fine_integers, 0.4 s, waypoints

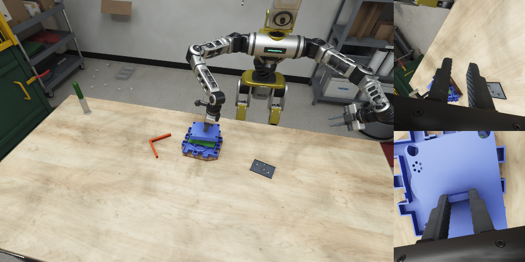R 502 -321 117, -2 -24 -97, -100 0 2, 25. L 493 271 245, -41 -56 -72, 74 25 -62, 21. Base. Camera 1384 -214 983, -69 -12 -71, -17 99 0
50182,-32071,11741,20936,-20802,2282,2498,49299,27134,24493,-14943,-24355,11494,2079,0,0,0

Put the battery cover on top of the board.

50284,-32651,11290,19614,-21955,2628,36,49296,27142,24486,-14948,-24354,11493,2079,1,-10,-4
